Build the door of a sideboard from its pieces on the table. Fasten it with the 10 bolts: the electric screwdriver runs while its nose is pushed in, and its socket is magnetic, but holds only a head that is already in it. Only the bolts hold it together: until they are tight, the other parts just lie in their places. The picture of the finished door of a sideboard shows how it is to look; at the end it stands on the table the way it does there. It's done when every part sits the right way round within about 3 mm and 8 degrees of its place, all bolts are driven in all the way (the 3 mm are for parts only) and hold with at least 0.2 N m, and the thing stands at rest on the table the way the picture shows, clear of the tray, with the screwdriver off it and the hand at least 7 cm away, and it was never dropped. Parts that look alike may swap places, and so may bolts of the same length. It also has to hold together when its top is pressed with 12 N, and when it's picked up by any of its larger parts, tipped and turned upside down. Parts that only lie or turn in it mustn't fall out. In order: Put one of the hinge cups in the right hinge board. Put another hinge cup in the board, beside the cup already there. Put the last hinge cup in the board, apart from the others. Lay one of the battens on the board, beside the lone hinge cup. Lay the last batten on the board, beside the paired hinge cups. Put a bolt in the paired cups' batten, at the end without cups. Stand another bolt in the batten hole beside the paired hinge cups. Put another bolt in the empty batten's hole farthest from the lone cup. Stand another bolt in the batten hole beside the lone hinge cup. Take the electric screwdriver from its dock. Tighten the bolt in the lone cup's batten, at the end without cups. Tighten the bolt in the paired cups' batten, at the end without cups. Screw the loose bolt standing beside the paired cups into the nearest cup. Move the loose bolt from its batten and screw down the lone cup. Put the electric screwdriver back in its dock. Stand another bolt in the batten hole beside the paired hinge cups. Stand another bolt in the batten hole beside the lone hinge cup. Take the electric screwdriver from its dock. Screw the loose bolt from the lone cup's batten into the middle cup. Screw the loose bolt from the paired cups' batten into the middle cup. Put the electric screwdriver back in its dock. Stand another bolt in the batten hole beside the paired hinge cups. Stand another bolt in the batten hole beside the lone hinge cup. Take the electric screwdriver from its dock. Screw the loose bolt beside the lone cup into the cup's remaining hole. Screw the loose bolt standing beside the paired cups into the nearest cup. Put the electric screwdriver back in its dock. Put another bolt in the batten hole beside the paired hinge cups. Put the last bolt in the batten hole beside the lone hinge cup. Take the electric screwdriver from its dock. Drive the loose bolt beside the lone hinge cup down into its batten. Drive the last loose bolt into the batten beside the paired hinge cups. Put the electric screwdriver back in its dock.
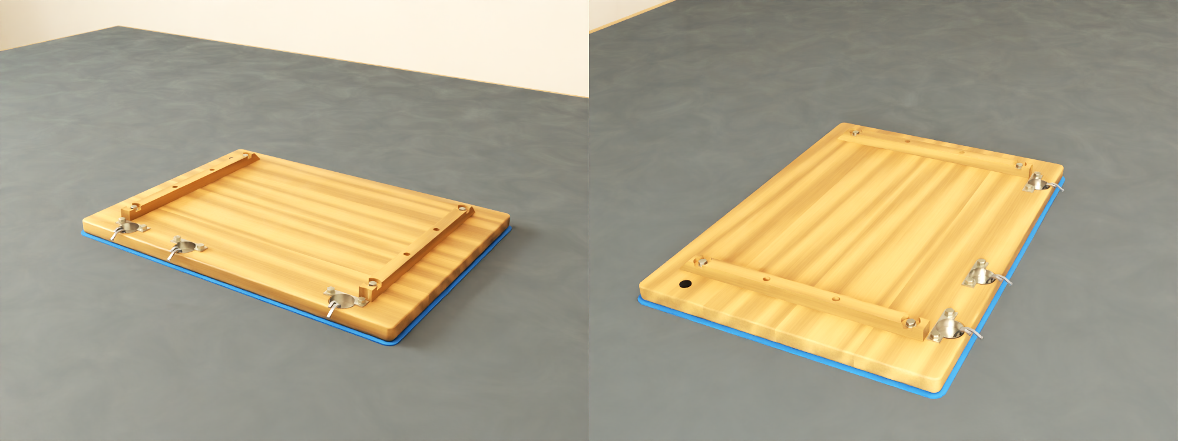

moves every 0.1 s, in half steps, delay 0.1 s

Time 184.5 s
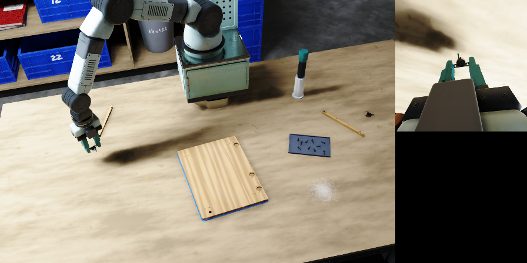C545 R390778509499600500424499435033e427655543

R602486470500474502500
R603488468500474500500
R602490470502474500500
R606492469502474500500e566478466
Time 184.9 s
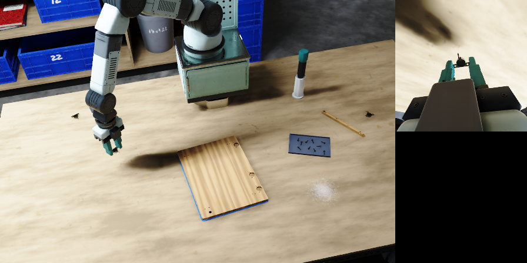C545 R414775502498600500440499420033e442646536

R604492469500474500500
R604494471500476500500
R606494469500476502500
R599496468500476502500
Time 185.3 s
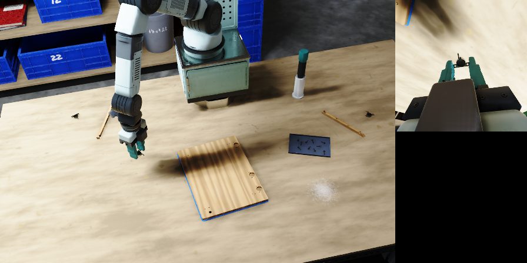C545 R433774496498600500454499411033e452643531

R597496469500476500500
R601496468500474500500
R600498470500476500500
R606498469500476500500
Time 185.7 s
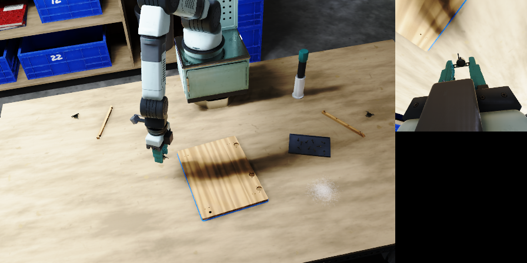C545 R454773490497600500470499405033e466641525

R610498468500476502500
R610498470500474502500
R606498471502474501500
R604498471500476500500
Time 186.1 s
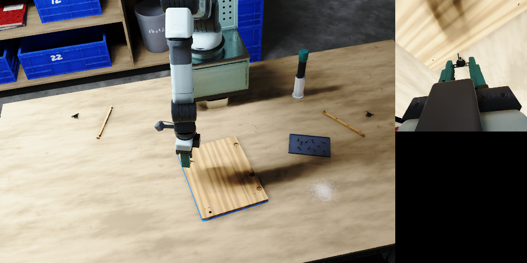C545 R477772483496600499488499401033e481641521

R602500472500476500500
R604502469500476500500
R601504468500476502500
R603504468500476502500
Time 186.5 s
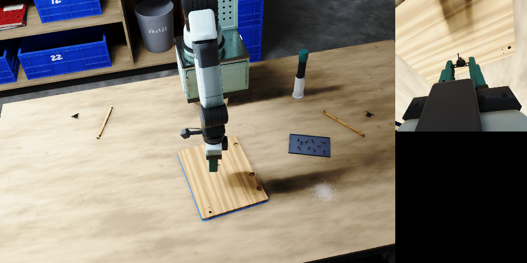C545 R498772477495600499506500400033e494643519

R598504471500478502500e562524492
R596506471500478500500
R585508476500480500500
R574510481500486500500
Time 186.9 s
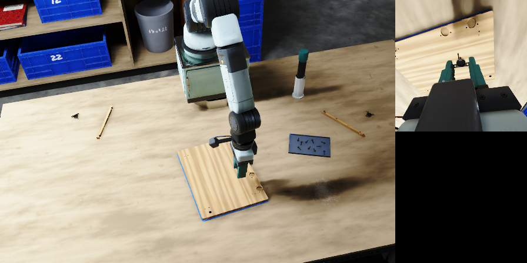C545 R522773470494600499524500403033e509650516

R562514483500492500500
R548516487500496500500
R533516492
R517514494
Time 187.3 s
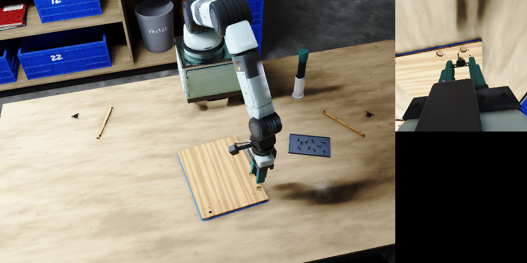C545 R533776467494600499530501405033e514655515

R507512496
hold
hold
hold
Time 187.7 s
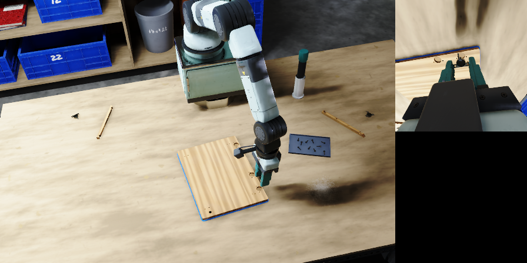C545 R535778466494600499530501405033e515657514

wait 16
R498504500500500502500
R498508500499500502500
R493518497497500507500
R489530496496500511500
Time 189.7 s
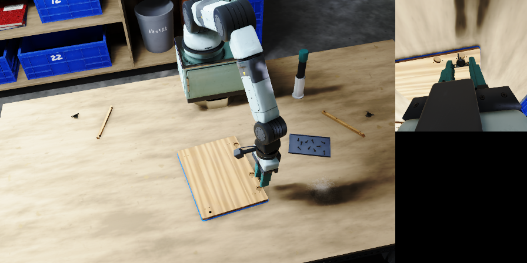C545 R535779466493600498530500405033e516658514

R489534496497500513500
R491530496496500511500
R491522498497500507500
R494514499497500505500
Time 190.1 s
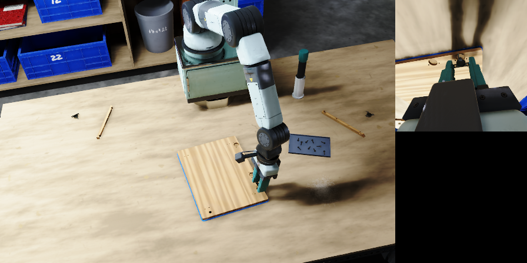C545 R532786465484599496530501405033e522664513

R496506499
hold
hold
hold
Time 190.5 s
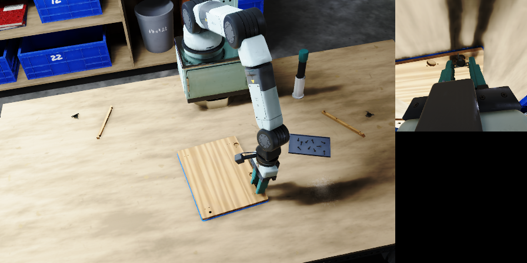C545 R532787465483598495530500405033e523664514

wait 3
R502502500
R502504501
R500506502
R500504500
R502502500
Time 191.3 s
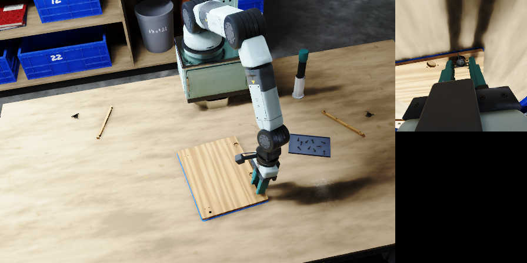C545 R532788465483598495530500405033e523665513

R502502501
R502504501
R502504501
hold
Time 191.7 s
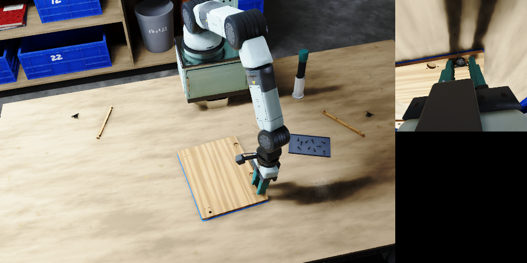C545 R533788465483598495530500405033e524665513

R502502501
hold
R502504500
hold
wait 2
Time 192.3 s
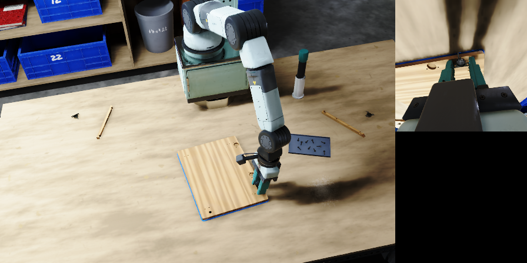C545 R533789465483598495530501405033e524666513

hold
Re488502494
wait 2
R500502502
hold
